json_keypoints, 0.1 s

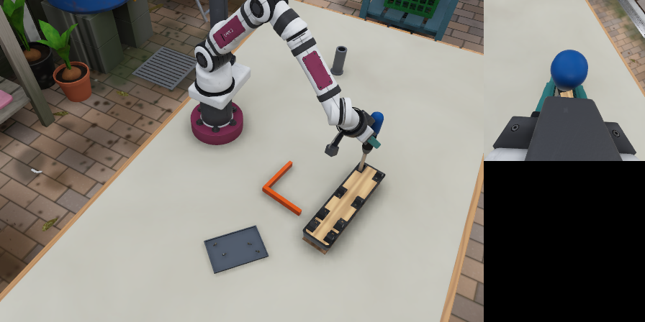R 476 23 931, 30 57 -76, 89 -46 1, 29. Camera 539 -804 1764, -31 55 -78, 87 49 1
{"arm": {"points": [439.4, -45.3, 1023.2, 454.2, 34.2, 931.2, 497.8, 11.4, 931.6]}}

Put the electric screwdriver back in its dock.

{"arm": {"points": [439.4, -45.3, 1022.2, 467.0, 27.5, 930.3, 485.0, 18.1, 930.5]}}
